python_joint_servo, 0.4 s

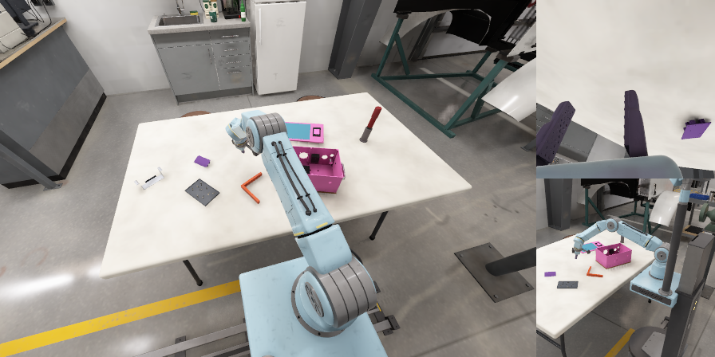R joints -8 68 5 62 -34 40 -34, 778 98 859, 33 -10 -94, -71 62 -32, 60. Torso joints 583. Base. Camera 13 165 1564, 61 -16 -78, -25 -97 0
arm.servo_j([-0.140, 1.179, 0.081, 1.081, -0.591, 0.699, -0.588])
arm.gripper.move(0.060)
torso.move(0.583)
base.move(0.000, 0.000, 0.000)

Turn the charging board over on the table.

arm.servo_j([-0.142, 1.177, 0.079, 1.085, -0.592, 0.697, -0.585])
base.move(0.001, 0.103, 0.002)
